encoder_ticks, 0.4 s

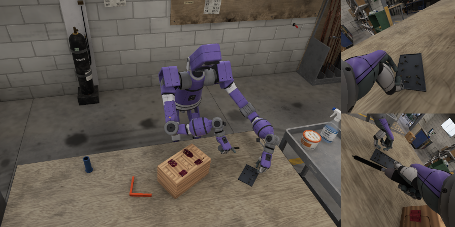R joints 75 11 -64 101 17 -90 42, 508 62 104, 5 -14 -99, 92 39 -1, 0, tips 65 96 78, 21 30 73, 6 27 61, -11 24 59. L joints 68 31 -22 57 68 -63 -25, 627 264 32, -10 -26 -96, -92 38 -1, 7, tips 18 -31 106, 18 -63 108, 7 -44 74, -10 -40 66. Torso joints 417. Base. Camera 1487 -604 1386, -73 22 -64, 27 96 3
2903,2169,1318,3201,2247,1021,2526,0,65,96,78,21,30,73,6,27,61,-11,24,59,2819,2403,1802,2693,2816,1328,1765,7,18,-31,106,18,-63,108,7,-44,74,-10,-40,66,417,0,0,2048

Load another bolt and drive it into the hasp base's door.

3004,2196,1334,3253,2347,974,2353,0,65,95,80,21,30,67,6,30,59,-11,27,53,2924,2351,1788,2518,2830,1318,1645,7,18,-31,107,18,-63,107,7,-44,74,-10,-40,66,417,0,0,2048
